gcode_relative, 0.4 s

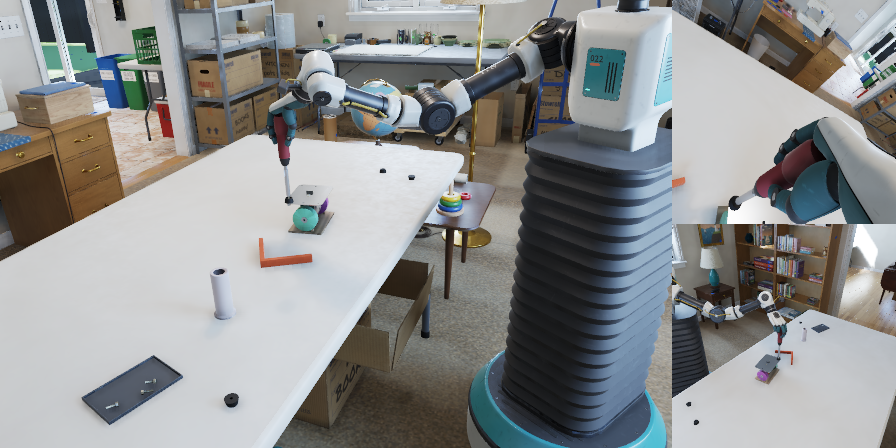R 587 -564 273, 4 -7 -100, 25 -96 7, 23, tips 15 31 123, 23 67 125, 6 69 125, -10 43 56, -22 42 51. Base. Camera 1284 648 682, -52 -74 -43, -81 59 -4

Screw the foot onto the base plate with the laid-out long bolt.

G91 G1 X0.1 Y0.5 Z-3.4 A0.0 B0.0 C0.0 S7.9
